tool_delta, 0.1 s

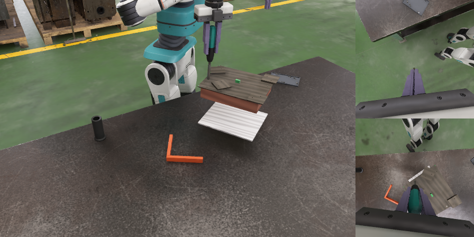R 124 489 1100, 0 100 -1, 96 1 29, 27. L 506 538 1798, 0 100 1, -96 0 -28, 2. Base. Camera 802, 0 59 81, 100 0 0

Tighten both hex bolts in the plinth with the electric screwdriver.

R500501501499500500473 L500500500500500500498 B500500500
